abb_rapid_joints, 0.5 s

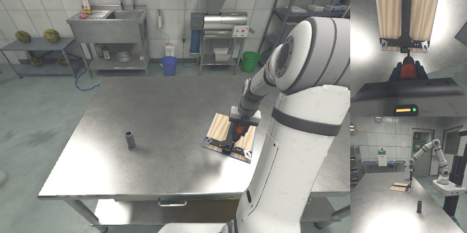R joints 15 19 116 0 46 0, 499 -121 175, -1 0 -100, -27 -96 0, 36. Torso joints 455. Base. Head 0 43. Camera 6 151 731, 73 1 -69, 1 -100 0
MoveAbsJ [15.5,19.1,115.5,0.0,45.6,0.0], vmax, fine, tool0;
g_MoveTo 35.6;
Set_torso [455.0];
Set_base [0.0,0.0,0.0];
Set_head [0.5,43.3];

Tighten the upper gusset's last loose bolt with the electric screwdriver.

MoveAbsJ [15.4,19.4,115.7,-0.2,45.1,0.2], vmax, fine, tool0;
g_MoveTo 0.0;
Set_base [-0.1,0.0,0.0];
